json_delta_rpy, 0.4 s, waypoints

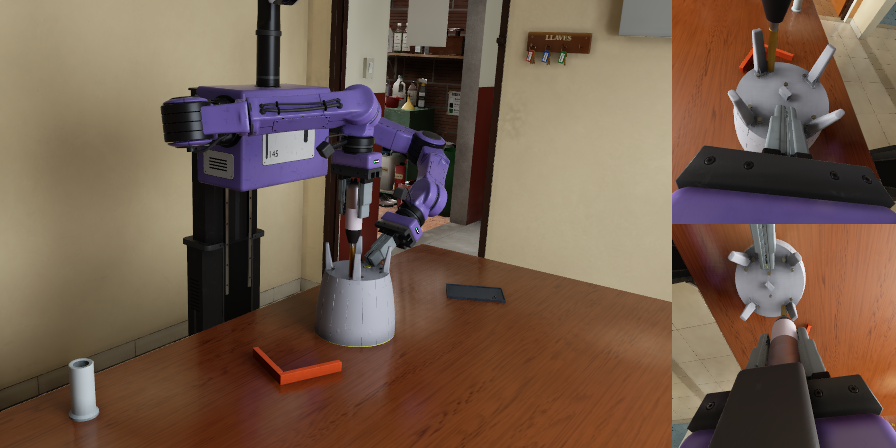R 486 -196 289, 1 -1 -100, 100 2 0, 35. L 474 -100 160, -15 -81 -57, -98 18 0, 2. Base. Camera 1288 -1297 619, -59 77 -26, 79 62 4

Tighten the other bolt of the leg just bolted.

{"right": {"position": {"x": 1.2, "y": 0.3, "z": -3.1}, "rotation": {"roll": 0.2, "pitch": 0.2, "yaw": 0.0}, "grip": 0.26}, "left": {"position": {"x": -0.2, "y": 0.0, "z": -3.1}, "rotation": {"roll": 0.3, "pitch": 0.2, "yaw": -0.1}, "grip": 0.06}}
